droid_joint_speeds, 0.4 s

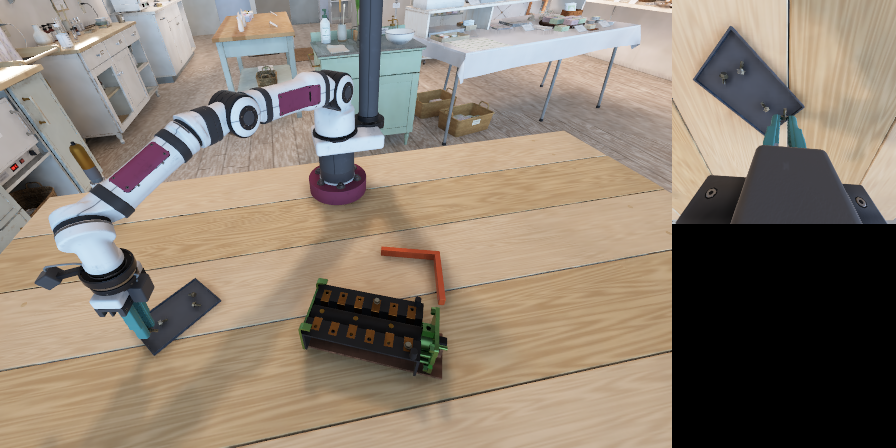R joints 44 75 31 -29 81 -150, 411 -431 44, -1 -12 -99, 99 -10 0, 11. Camera 762 -117 539, -74 10 -66, 17 98 -4

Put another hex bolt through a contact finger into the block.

[-0.27, -0.99, 1.52, -0.03, -1.01, 0.59, 1.00]
